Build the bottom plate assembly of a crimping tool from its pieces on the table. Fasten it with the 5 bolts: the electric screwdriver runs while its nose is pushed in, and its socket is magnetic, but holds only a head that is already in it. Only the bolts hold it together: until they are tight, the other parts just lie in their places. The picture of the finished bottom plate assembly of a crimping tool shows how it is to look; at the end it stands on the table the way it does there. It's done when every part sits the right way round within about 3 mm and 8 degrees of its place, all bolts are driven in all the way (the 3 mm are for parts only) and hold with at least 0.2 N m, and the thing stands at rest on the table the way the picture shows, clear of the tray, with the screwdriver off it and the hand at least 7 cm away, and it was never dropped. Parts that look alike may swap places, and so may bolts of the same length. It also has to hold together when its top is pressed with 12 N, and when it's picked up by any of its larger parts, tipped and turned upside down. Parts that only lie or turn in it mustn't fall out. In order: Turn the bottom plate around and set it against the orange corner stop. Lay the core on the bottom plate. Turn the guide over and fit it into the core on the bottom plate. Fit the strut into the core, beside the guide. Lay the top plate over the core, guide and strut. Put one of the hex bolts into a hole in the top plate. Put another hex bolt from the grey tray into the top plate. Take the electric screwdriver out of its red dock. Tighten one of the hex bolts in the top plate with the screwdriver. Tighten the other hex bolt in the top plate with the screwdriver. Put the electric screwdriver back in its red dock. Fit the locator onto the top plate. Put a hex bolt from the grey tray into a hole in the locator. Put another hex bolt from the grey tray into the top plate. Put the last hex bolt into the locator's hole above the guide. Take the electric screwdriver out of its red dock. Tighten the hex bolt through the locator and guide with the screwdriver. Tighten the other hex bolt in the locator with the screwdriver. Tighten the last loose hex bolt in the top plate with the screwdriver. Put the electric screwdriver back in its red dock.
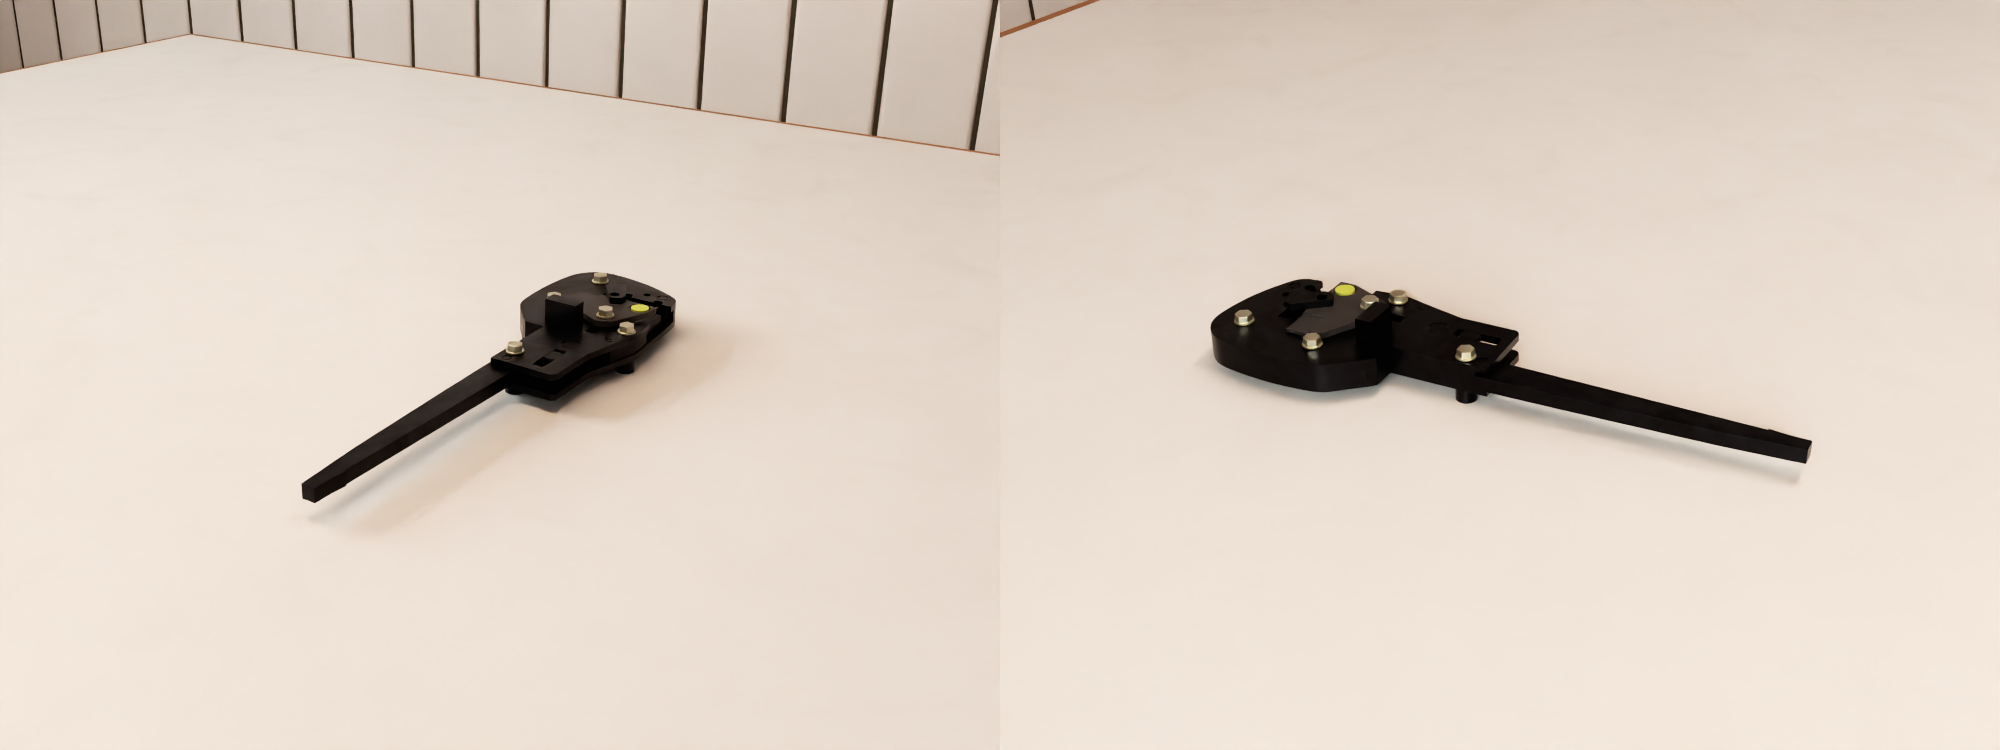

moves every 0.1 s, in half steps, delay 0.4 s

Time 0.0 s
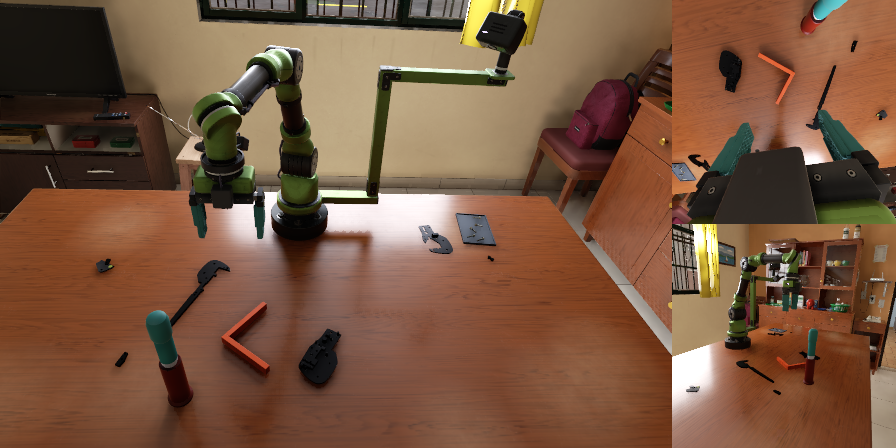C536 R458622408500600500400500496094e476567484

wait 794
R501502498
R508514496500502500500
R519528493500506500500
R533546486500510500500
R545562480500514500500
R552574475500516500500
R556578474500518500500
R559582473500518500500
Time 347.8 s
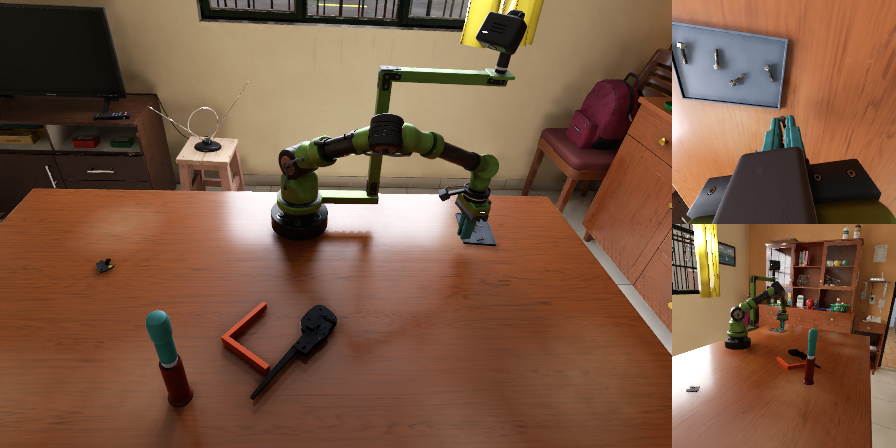C536 R597685488500600500523500403008e527595467

R426504423
R425502424499502502500
R424502426e432490482
R427500426
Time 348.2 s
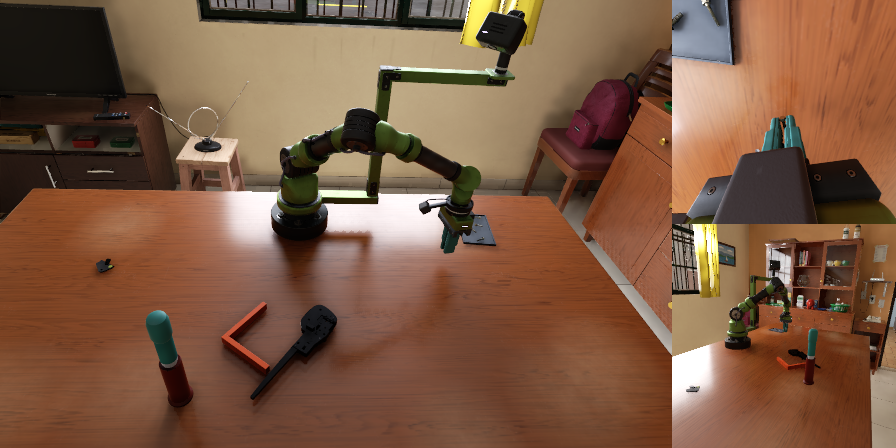C536 R584685474500600500523500403008e516592461

R429502425
R429500425
R428500427502502501500
R425500424
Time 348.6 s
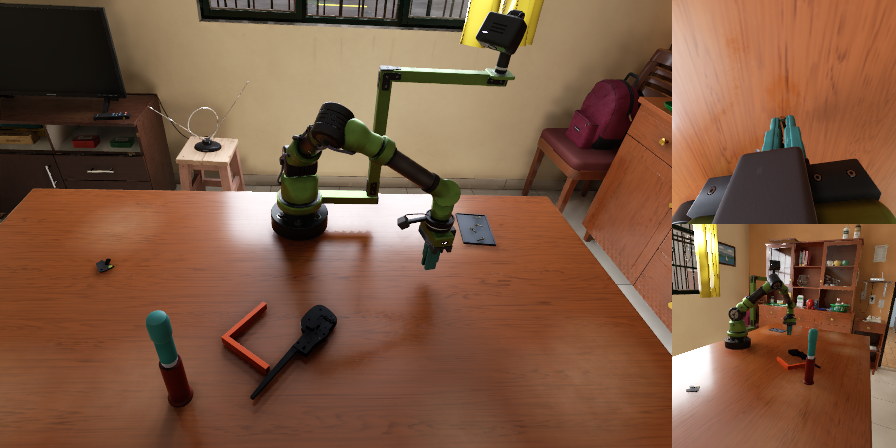C536 R566685455500600500523500403008e497588456

R424500423
R423500420e444508495
R425500419
R426502420
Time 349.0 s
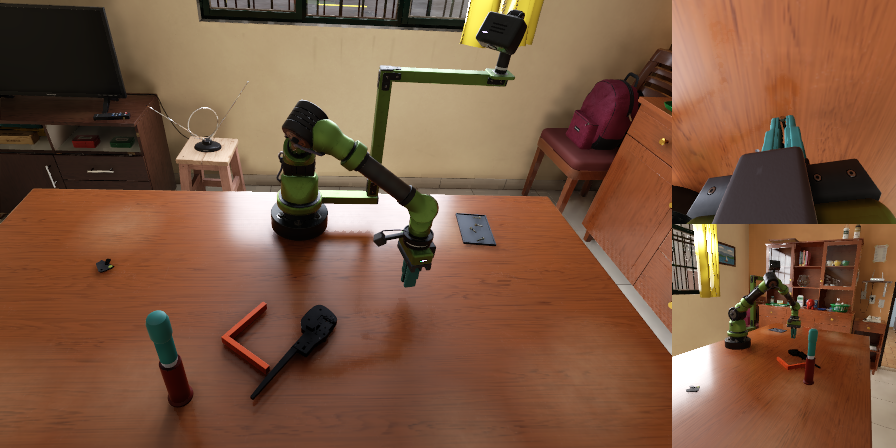C536 R552685441500600500522500402008e487587455

R426504423499502502500
R428504430
R433504436
R449516452
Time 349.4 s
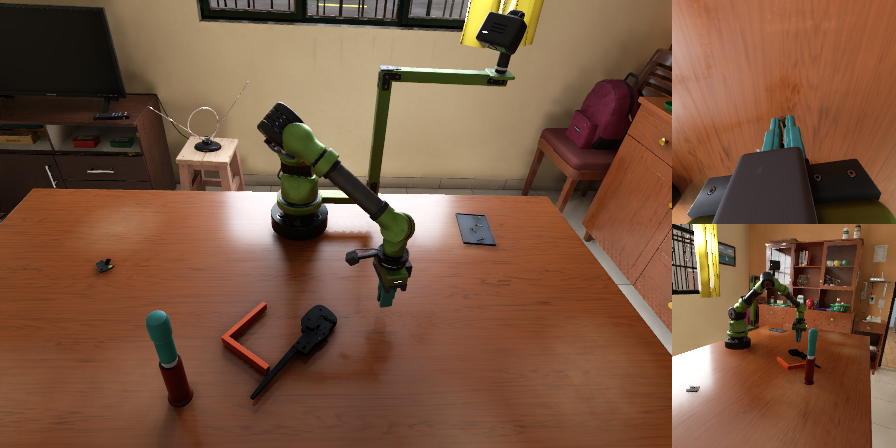C536 R536685424500600501522501402008e476589454

R466532469e480528483
R483534483
R495526493
R501514498
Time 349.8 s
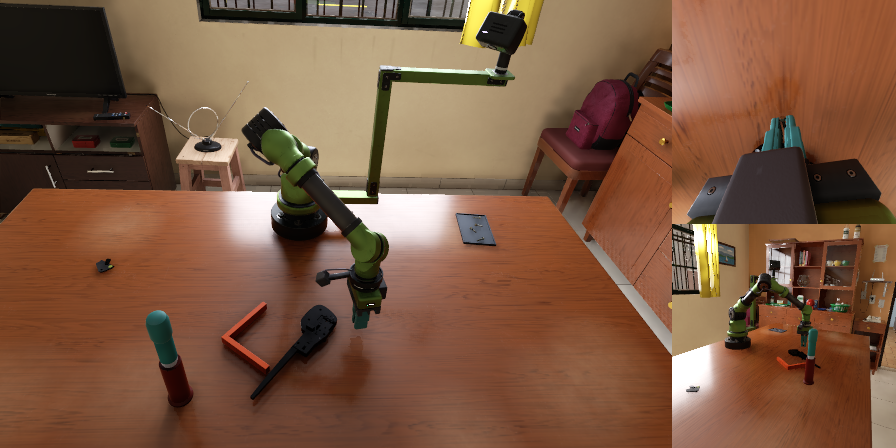C536 R520686409499600501521501402008e468591453

hold
hold
R500500500
hold
